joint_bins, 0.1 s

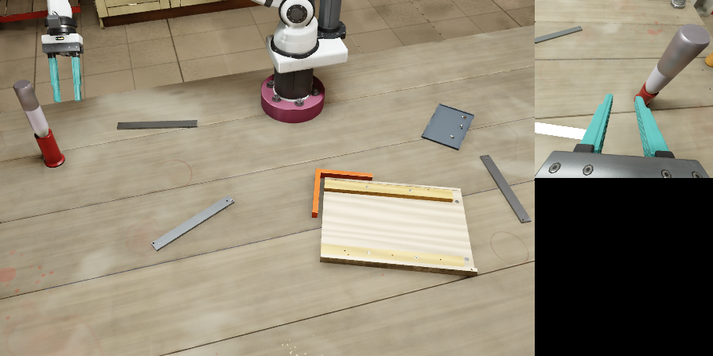R joints 106 60 54 18 91 40, 12 -549 908, 68 -12 -72, -15 -99 2, 35. Camera 1045 -352 1668, -65 18 -74, 26 97 0

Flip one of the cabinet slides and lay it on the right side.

123 135 113 102 145 109 111
